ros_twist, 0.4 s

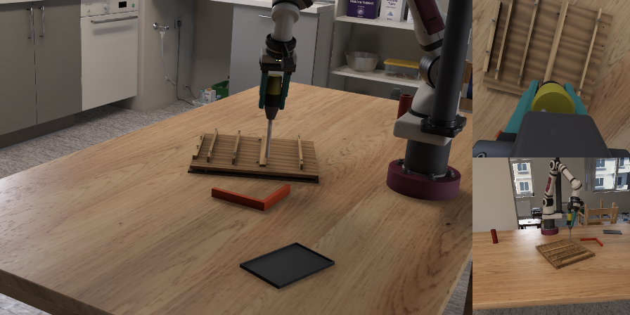R 355 137 173, 17 -24 -95, -83 -56 -1, 38. Camera -309 1556 567, 44 -84 -32, -87 -49 6

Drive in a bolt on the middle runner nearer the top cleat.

twist: {linear: {x: 0.000, y: 0.000, z: -0.004}, angular: {x: 0.00, y: 0.00, z: 0.00}}
gripper: {position: 0.028}
